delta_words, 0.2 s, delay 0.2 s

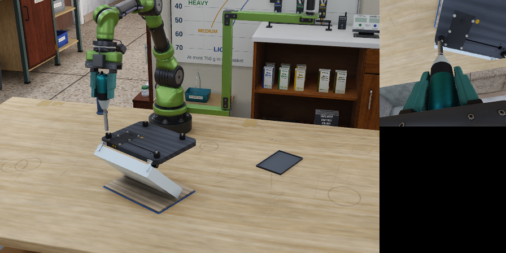R -258 527 1450, -7 96 -26, 96 0 -27, 39. Camera 840, 0 40 92, 100 1 0

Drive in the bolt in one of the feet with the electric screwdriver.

R right 6 down 3 near 1 close 10
